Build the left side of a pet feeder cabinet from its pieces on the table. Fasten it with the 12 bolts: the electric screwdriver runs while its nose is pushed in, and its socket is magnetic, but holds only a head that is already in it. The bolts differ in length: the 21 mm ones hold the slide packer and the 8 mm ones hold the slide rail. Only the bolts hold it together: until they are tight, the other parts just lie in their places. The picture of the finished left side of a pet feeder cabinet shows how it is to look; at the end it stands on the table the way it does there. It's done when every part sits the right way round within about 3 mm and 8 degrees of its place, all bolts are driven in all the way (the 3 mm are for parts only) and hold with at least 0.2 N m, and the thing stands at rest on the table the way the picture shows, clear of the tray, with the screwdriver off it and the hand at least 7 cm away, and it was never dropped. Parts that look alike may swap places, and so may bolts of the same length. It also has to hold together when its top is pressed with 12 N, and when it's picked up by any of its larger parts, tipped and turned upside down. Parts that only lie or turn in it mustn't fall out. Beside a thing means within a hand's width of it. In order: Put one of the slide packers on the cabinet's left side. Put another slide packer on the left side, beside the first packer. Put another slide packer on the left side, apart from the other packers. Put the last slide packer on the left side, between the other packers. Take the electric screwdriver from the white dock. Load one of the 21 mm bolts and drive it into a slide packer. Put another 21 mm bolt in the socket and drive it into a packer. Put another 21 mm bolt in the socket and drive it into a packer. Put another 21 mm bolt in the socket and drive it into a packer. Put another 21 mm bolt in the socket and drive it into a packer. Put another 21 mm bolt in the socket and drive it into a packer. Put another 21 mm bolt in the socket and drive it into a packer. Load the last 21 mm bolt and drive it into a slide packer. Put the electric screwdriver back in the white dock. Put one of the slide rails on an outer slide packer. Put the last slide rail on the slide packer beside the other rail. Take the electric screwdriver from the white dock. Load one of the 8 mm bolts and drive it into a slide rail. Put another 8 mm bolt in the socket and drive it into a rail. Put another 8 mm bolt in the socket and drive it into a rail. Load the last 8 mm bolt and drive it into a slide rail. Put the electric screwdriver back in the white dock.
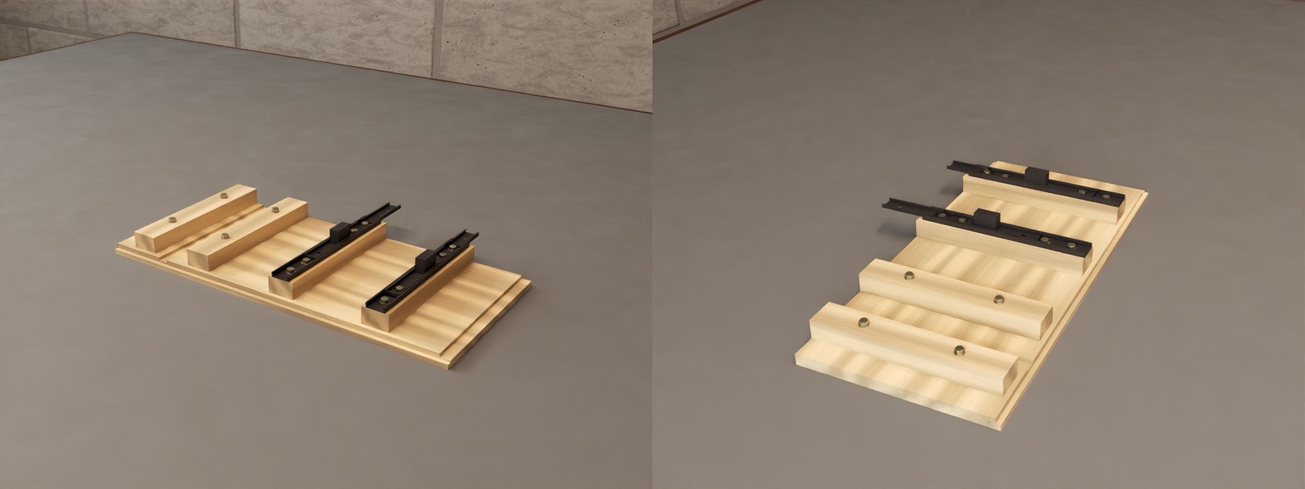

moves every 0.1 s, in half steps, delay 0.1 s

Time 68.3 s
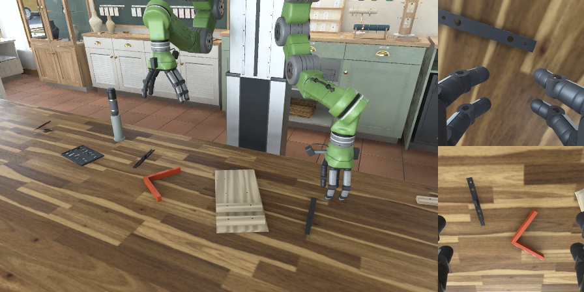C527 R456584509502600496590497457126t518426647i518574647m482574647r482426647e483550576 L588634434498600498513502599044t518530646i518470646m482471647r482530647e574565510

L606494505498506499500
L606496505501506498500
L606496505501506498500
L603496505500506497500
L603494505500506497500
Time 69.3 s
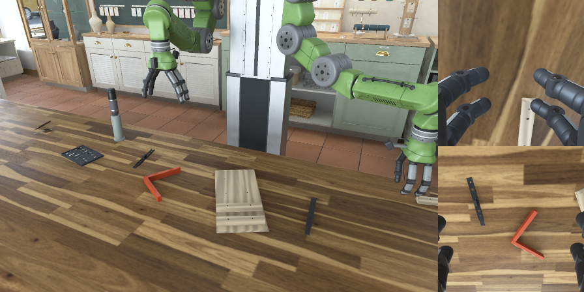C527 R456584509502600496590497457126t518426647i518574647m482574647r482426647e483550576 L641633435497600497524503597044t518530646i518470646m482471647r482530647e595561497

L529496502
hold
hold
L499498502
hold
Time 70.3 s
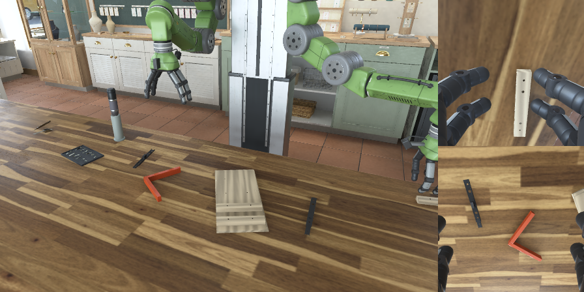C527 R462585510503600496590496457126t518426647i518574647m482574647r482426647e493550576 L653631436499600497524503597044t518530646i518470646m482471647r482530647e607560496

B481533500
B489520500
hold
hold
hold
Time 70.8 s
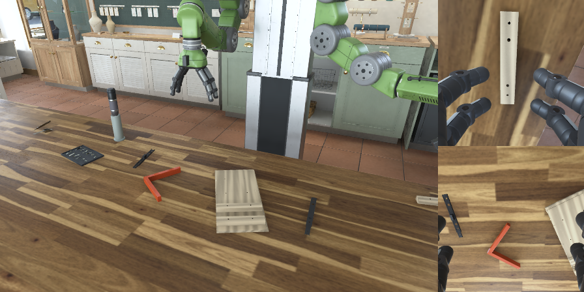C527 R479584511501600496590497457126t518426647i518574647m482574647r482426647e504550577 L669633437498600497524503597044t518530646i518470646m482471647r482530647e617560498

hold
hold
hold
hold
L499498502500502500500
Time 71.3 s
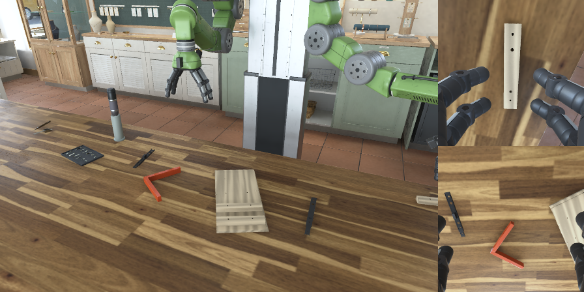C527 R477584511501600496590497457126t518426647i518574647m482574647r482426647e504550577 L668632437498600497524503597044t518530646i518470646m482471647r482530647e618560497

hold
hold
hold
L502508501
L502516501
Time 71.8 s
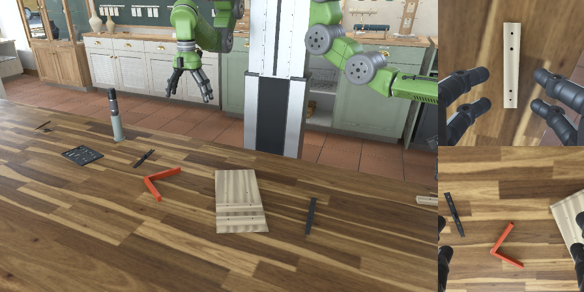C527 R476585510502600496590497457126t518426647i518574647m482574647r482426647e504550577 L667632436499600498525503597044t518530646i518470646m482471647r482530647e618560497

L499522502
L496520502
L496512502
hold
L499500502
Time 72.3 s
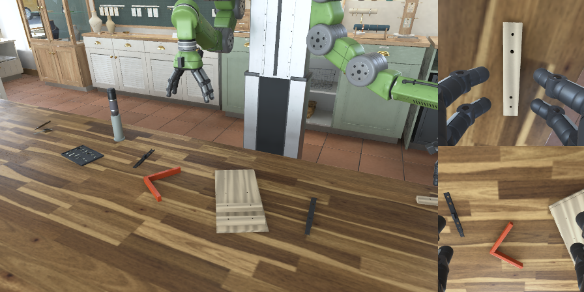C527 R477584510502600496590497457126t518426647i518574647m482574647r482426647e504550577 L667637436498600498525503597044t518530646i518470646m482471647r482530647e618561497

hold
hold
L499498502
hold
hold
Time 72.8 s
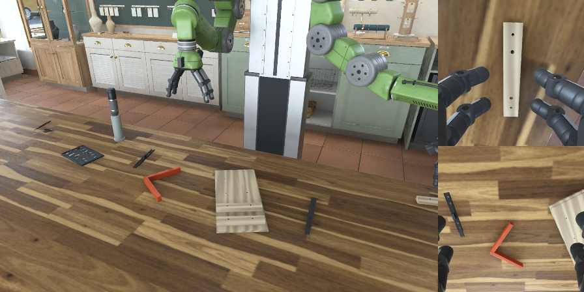C527 R477584510502600496590497457126t518426647i518574647m482574647r482426647e504550577 L667637436498600498525503597044t518530646i518470646m482471647r482530647e618561496

hold
hold
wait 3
L499502502
L499508502
L498518503500498500500
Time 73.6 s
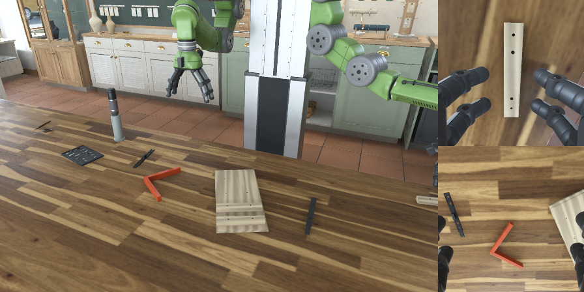C527 R477584510502600496590497457126t518426647i518574647m482574647r482426647e504550577 L667638436498600498525503597044t518530646i518470646m482471647r482530647e618562496

L499528504
L499532504
L500528503
L498524503
L498516503
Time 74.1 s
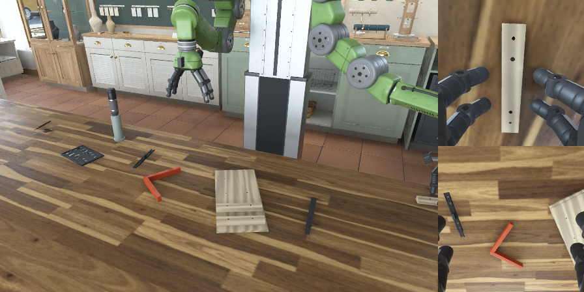C527 R477584510502600496590497457126t518426647i518574647m482574647r482426647e504550577 L667645436498600498524503597044t518530646i518470646m482471647r482530647e618563496

L499508502
hold
hold
hold
Lt500495500i500505500m500506500r500495500
Lt500489500i500511500m500511500r500489500
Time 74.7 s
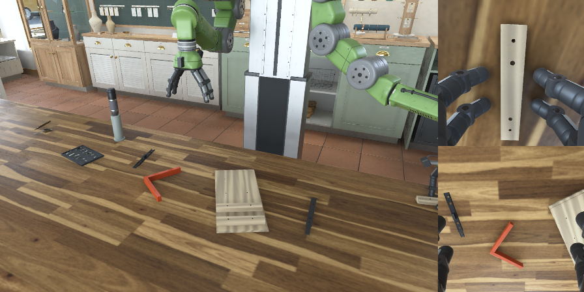C527 R477584510502600496590497457126t518426647i518574647m482574647r482426647e504550577 L667647436498600498524503597042t518529646i518471646m482472647r482529647e619563495

Lt500488500i500512500m500512500r500488500
Lt500493500i500508500m500504500r500492500
Lt500495499i500507498m500508498r500492498
Lt500489496i500516494m500518493r500484494
Lt500483492i500524489m500526488r500476489
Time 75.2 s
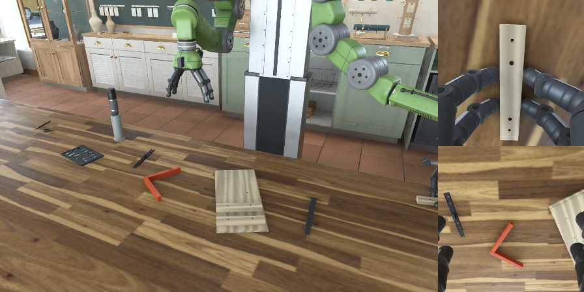C527 R477584510502600496590497457126t518426647i518574647m482574647r482426647e504550577 L667647437498600498524503597018t518517646i518483646m482483646r482517646e619563496

Lt500483492i500524489m500525488r500475488
Lm500524489r500476489
Lt500484493
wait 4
R498502503502500501500
R489506507502500504500
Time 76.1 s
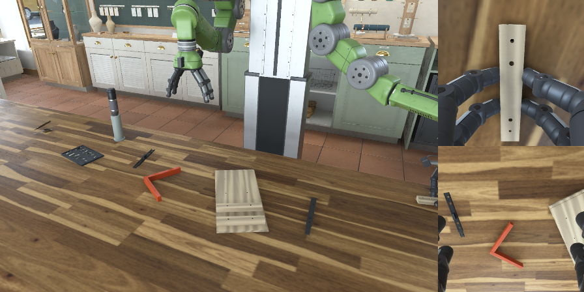C527 R477585511501600497590497457126t518426647i518574647m482574647r482426647e504550577 L667647436498600498524503597016t518516646i518484645m482484646r482516646e619563495

R479512511505498509500
R468518518509496512500
R459522523512496517500
R448526527515496522500
R440528531520494526500
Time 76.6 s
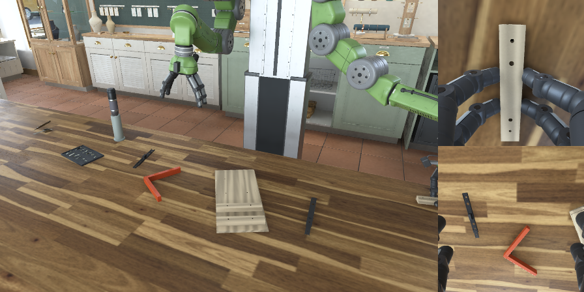C527 R468589515489599505591512460126t518426647i518574647m482574647r482426647e504552577 L667647437498600498524503597016t518516646i518484645m482484646r482516646e619563496

R432530538525490530500e502504501
R424528542527488534500
R416524545530484536500
R412518547535482540500e500512503
R407512546541478542500
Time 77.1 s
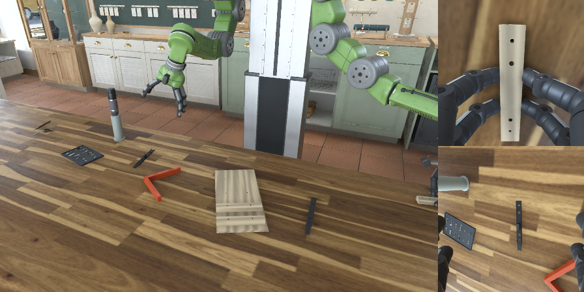C527 R447595526460588526586546478126t518426647i518574647m482574647r482426647e504554577 L667647437498600498524503597016t518516646i518484645m482484646r482516646e619563495

R405506542545472543500
R406498535548468543500e502516504
R410490523552464544500 Le500506500
R416486510556458545500e502516504
R424488493561450543500 Li500523490
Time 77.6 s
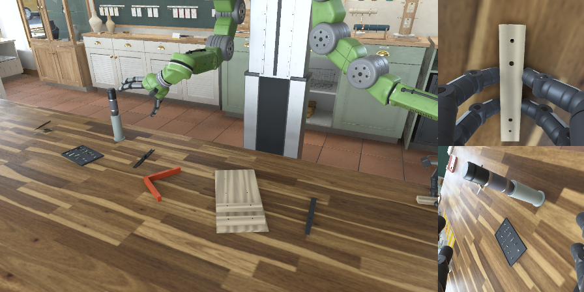C527 R423593532423550540562573527126t518426647i518574647m482574647r482426647e504559577 L666647437498600498524503597016t518516646i518484645m482484646r482516646e619563495

R434490474564446538500
R449502452570442535500
R465512431570436530500e503516505
R482524417567432528500
R500534406563430524500
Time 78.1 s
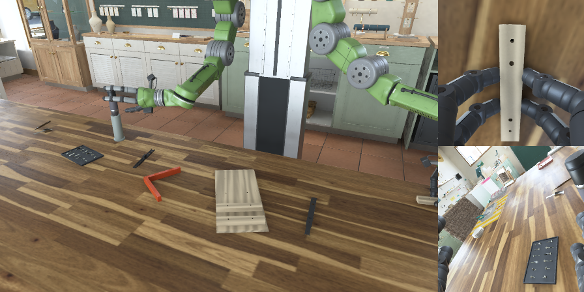C527 R411593517401507509512549586126t518426647i518574647m482574647r482426647e504563577 L667647436498600498524503597016t518516646i518484645m482484646r482516646e619563495

R521550399559428519500 L500498503
R539570396560426512500
R550580394563426507500
R553574394563430507500
R555564395564434510500e501512496
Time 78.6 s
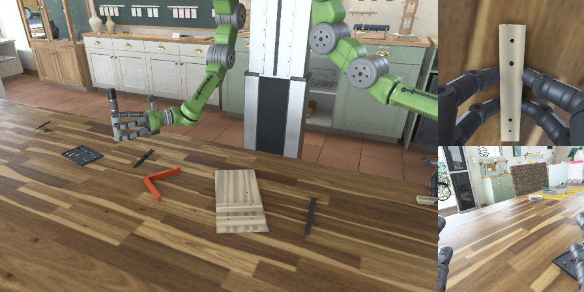C527 R419608491410505458458502591126t518426647i518574647m482574647r482426647e505566579 L667647437498600498524503597016t518516646i518484645m482484646r482516646e619563495

R557556399563434511500
R558548408563434514500e496508489
R553530414559436519500
R552518421555436523500
R552510431555434528500e486504476
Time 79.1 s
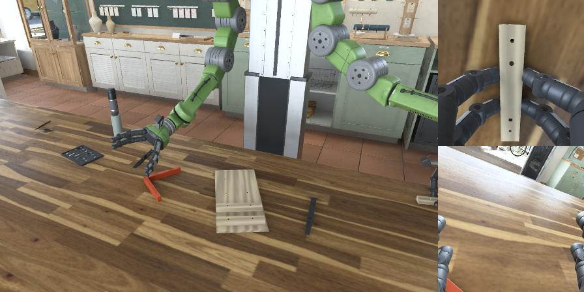C527 R434621466441528424423454544126t518426647i518574647m482574647r482426647e504568575 L667647437498600498524503597016t518516646i518484645m482484646r482516646e619564496

R549506442552432531500
R548502452547430534500
R543502465544430538500
R537502479541430538500
R530498491539430538500
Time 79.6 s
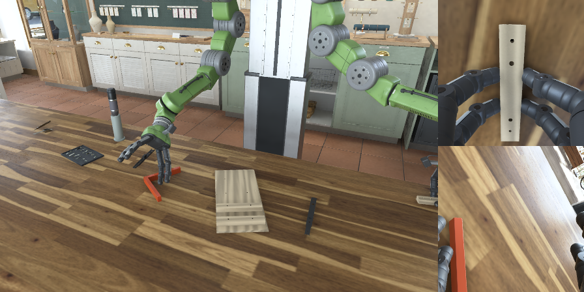C527 R448624453477550417437427473126t518426647i518574647m482574647r482426647e500570568 L667647436498600498524503597016t518516646i518484645m482484646r482516646e619564496

R526498503537430537500
R519496512534432537500
R511496521533434536500e476494469
R504496531534434534500 Le501496498
R495496542534436534500e477496471
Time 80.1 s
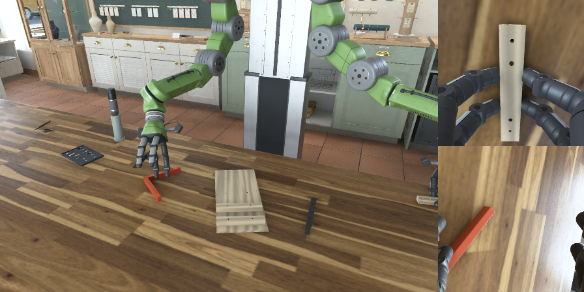C527 R453625457504574433500433426126t518426647i518574647m482574647r482426647e493568560 L667647437498600498524503597016t518516646i518484645m482484646r482516646e619564496

R486496547532438533500 Le501494498
R481498554534442532500e479500475
R473488553532446528500 Le501492498
R471492556531448525500e480500477
R469484552528452522500 Le501494498
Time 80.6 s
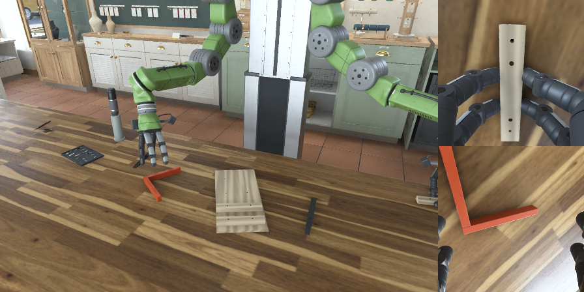C527 R448624471510591459553461425126t518426647i518574647m482574647r482426647e488566555 L667647436499600497524503597016t518516646i518484645m482484646r482516646e619564496

R468486554528456520500e482500481
R467478548526460518500 Le501492498
R468482546524462514500e485498483
R471480540523466513500
R472484539520472511500
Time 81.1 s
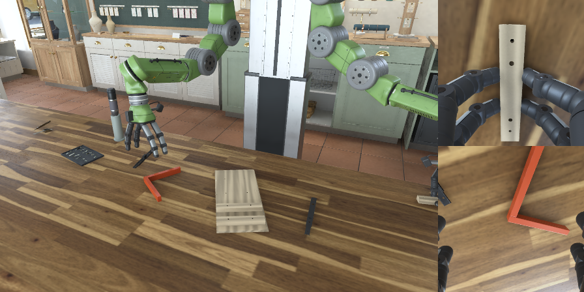C527 R439620483505598483581485443126t518426647i518574647m482574647r482426647e485566551 L667647437498600498524503597016t518516646i518484645m482484646r482516646e619564496

R477480533517476508500
R479484529515480507500e490498490
R483486522513484506500 Le501494498
R486490517509490505500e493500492
R491492511506494502500
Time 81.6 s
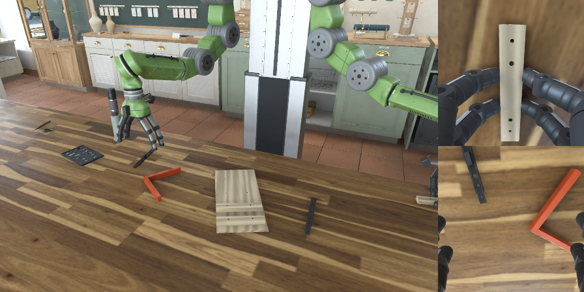C527 R434616490502600495589496455126t518426647i518574647m482574647r482426647e483564549 L667647437498600498524503597016t518516646i518484645m482484646r482516646e618565496

hold
R498496503
hold
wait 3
R500490503 L499492502
R500474503 L499484502
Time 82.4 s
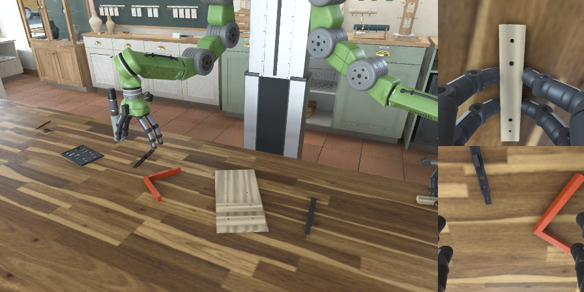C527 R434615491501600497590498457126t518426647i518574647m482574647r482426647e483564549 L667647437498600498524503597016t518516646i518484645m482484646r482516646e618564496

R500456503 L490474503500506500500
R499446504500498500500 L477468507500512500500
R499456504 L453472514500524500500
R498474503 L427482521500538500500
R498488503 L409490525502550501500
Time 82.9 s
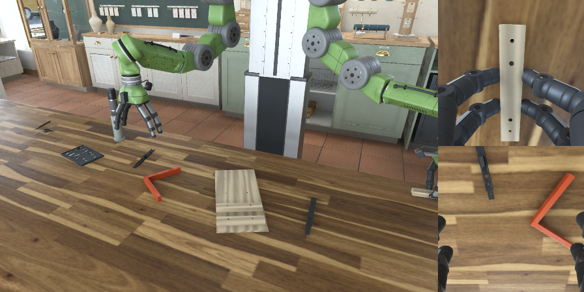C527 R434605491501600497590498457126t518426647i518574647m482574647r482426647e483560548 L658641439499600498540503592016t518516646i518484645m482484646r482516646e611565501

L399494525502554501500
L396496525502556501500
L395498527500556503500
L401498519500556503500
L404498508500556503500
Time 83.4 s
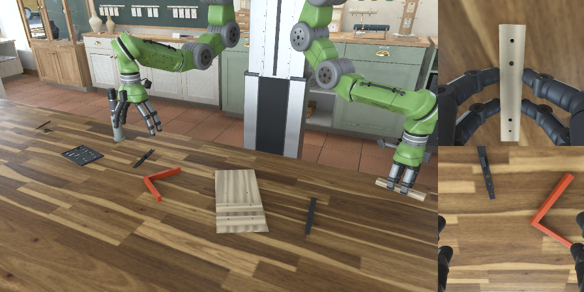C527 R434605491501600497590498458126t518426647i518574647m482574647r482426647e482559548 L631639445498600499578503563016t518516646i518484645m482484646r482516645e598568515

L407498495500558503500
L410498482499558502500
L407498475499556502500
L401498477502556501500
L393496484502556501500
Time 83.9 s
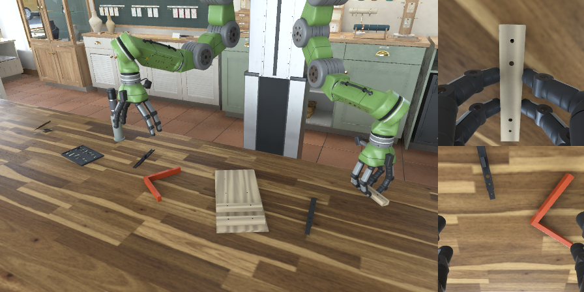C527 R434605491501600497590498458126t518426647i518574647m482574647r482426647e482559548 L607639441498600501599502517016t518516645i518484645m482484646r482516645e593569517

L386496489499556502500
L382496498499556502500
L377498504500556503500
L374496515500556503500
L372496524500554503500
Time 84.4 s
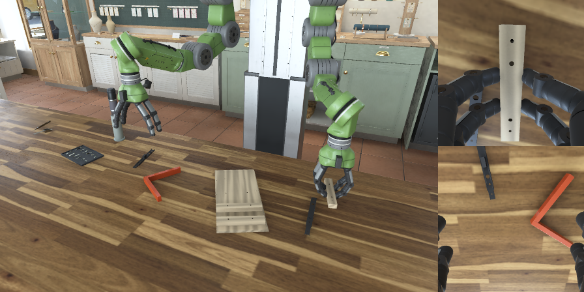C527 R434605491501600497590498458126t518426647i518574647m482574647r482426647e482559548 L575638441498600502594502467016t518516645i518484645m482484646r482516645e589569517

L376494532500554503500
L378496541500556503500
L383496551499556504500
L391496557500556503500
L399496560500556503500
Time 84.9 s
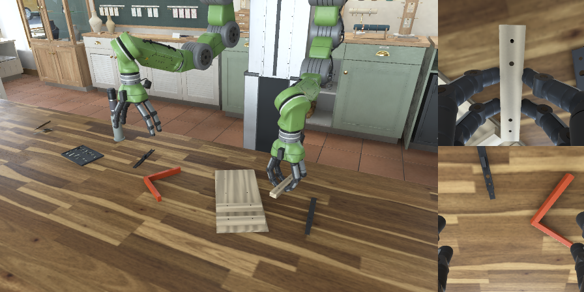C527 R433605491501600497590498458126t518426647i518574647m482574647r482426647e482559548 L545638453499600502567502426016t518516645i518484645m482484646r482516645e585569519

L405498565500556503500
L415498568500556503500e488510509
L424496567502556501500
L432498561502554501500
L435500550500550503500
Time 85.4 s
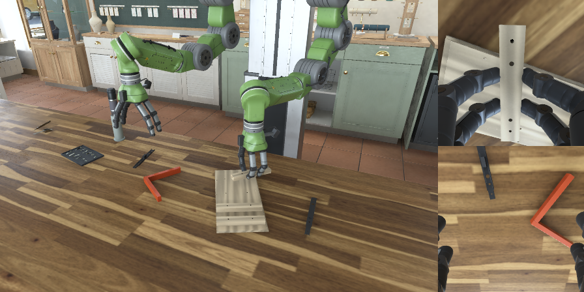C527 R433605491501600497590498458126t518426647i518574647m482574647r482426647e482560548 L526637468500600502528502404016t518516645i518484645m482484646r482516645e582570520

L446510536500540503500
L458520521502528501500
L475522509502516501500
L490518503
L500512503
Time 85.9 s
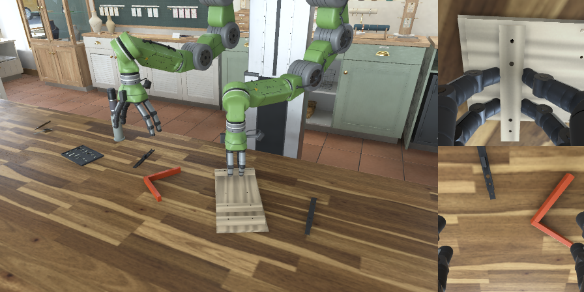C527 R433605491501600497590497458126t518426647i518574647m482574647r482426647e482560548 L514641475500600503501503400016t518516645i518484645m482484646r482516645e577572519

hold
hold
hold
hold
hold
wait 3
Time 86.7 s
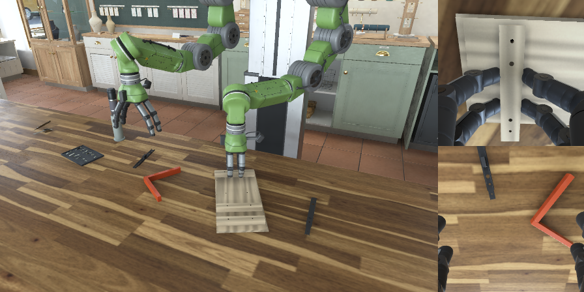C527 R433605491501600497590497458126t518426647i518574647m482574647r482426647e482560548 L515642475500600503501503400016t518516645i518484645m482484646r482516645e577572519

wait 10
L503504500498502499500
L501508498
L501512498498502499500
L501512498498502499500
L502508501
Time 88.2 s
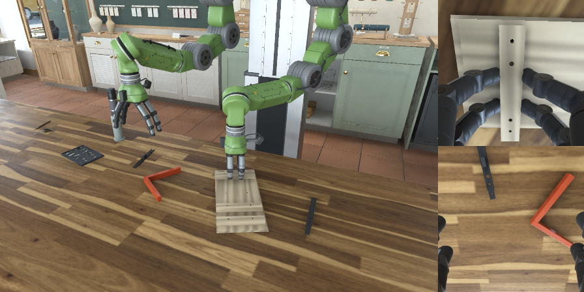C527 R433605491501600497590497458126t518426647i518574647m482574647r482426647e482560548 L515645474501600502500502400016t518516645i518484645m482484646r482516645e577573519

L502504501
hold
hold
hold
hold
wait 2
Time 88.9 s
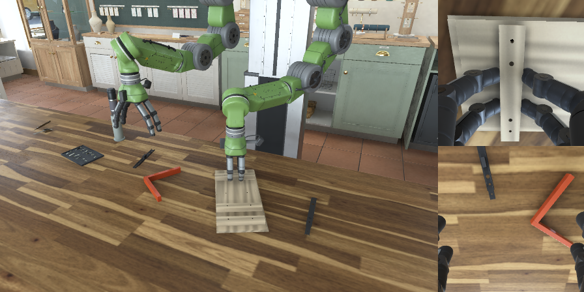C527 R433605491501600497590497458126t518426647i518574647m482574647r482426647e482560548 L515645474501600502500502400017t518516646i518484646m482484646r482516646e577573519

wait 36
Li500522491m500523490r500477490
Lt500492497i500511496m500511496r500489496
Lt500501500i500501500m500501500r500500501
Li500499500m500499500r500501500
L502502501t500502500i500499500m500499500r500502500
Lt500502500i500498500m500499500
Lt500503500i500497500m500498500r500503500
Lt500504500i500495500m500494500r500505500
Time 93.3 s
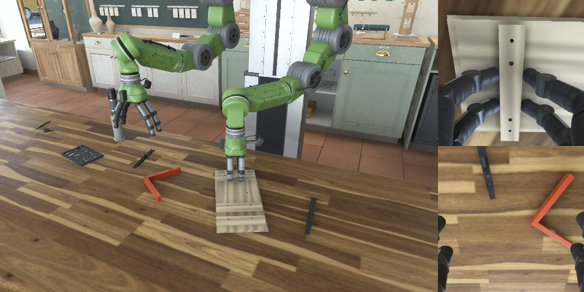C527 R433605491501600497590497458126t518426647i518574647m482574647r482426647e482560548 L515645474501600502500502400023t518520646i518480646m482482646r482519646e577573519

Lt500504500m500492500
Lt500503501m500492501r500504501
Li500498501m500494501
L502494501
L502486501t500501500r500501500
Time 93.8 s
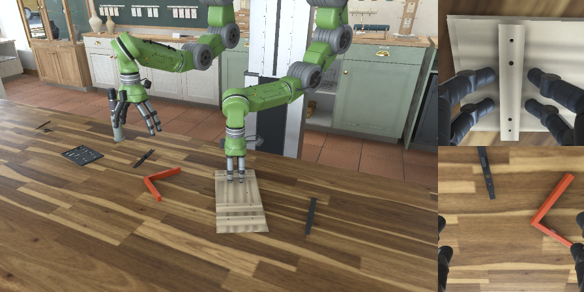C527 R433605491501600497590497458126t518426647i518574647m482574647r482426647e482560548 L515645474501600502500502400032t518524647i518476646m482474646r482524647e577573519

L503474500500498500500m500500501
L507462498500494500500m500502500
L521462489500482500500t500506500i500494500m500497500r500506500
L539470480500464500500
L556480468502446501500t500504500m500497500
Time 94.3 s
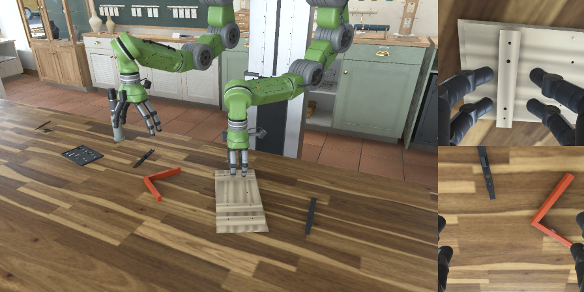C527 R433605491501600497590497458126t518426647i518574647m482574647r482426647e482560548 L519637472501600502513502401041t518529647i518472647m482471647r482528647e579570520

L569488458502432501500
L575496450500424500500
L575498444498422499500
L574496441500424497500
L575496444500424500500
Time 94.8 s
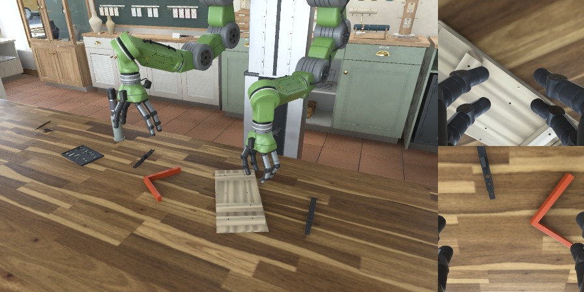C527 R433605491501600497590497458126t518426647i518574647m482574647r482426647e482560548 L534636460499600502566502425044t518530647i518470647m482470647r482530647e583569520

L579496448500422500500
L584496455498422499500
L588496460498424499500
L590496464498424499500
L589496468498422499500
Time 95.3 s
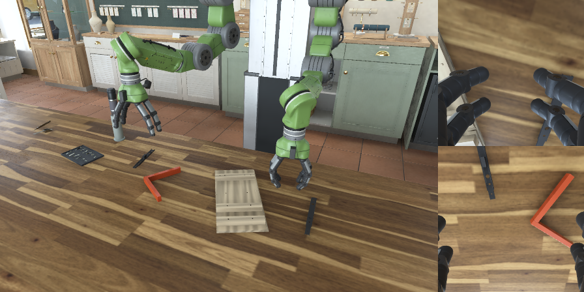C527 R433605491501600497590497458126t518426647i518574647m482574647r482426647e482560548 L555635446497600501599503484044t518530647i518470647m482470647r482530647e586567518

L588494470500422497500
L584494467501424498500
L582496460500424500500
L583496456498422499500
L582496458498424499500
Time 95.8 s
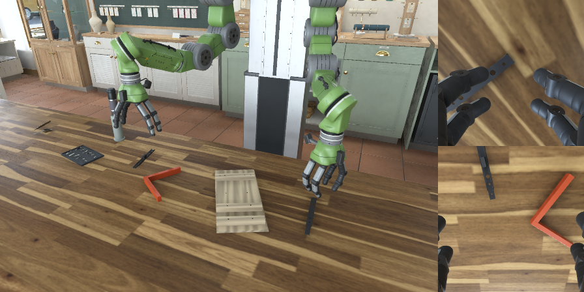C527 R433605491501600497590497458126t518426647i518574647m482574647r482426647e482560548 L579634435497600500582503557044t518530647i518470647m482470647r482530647e589565512

L582494458498424499500
L582494458498424499500
L580494456500422497500e518494451
L580496456500422497500
L580496456498422499500
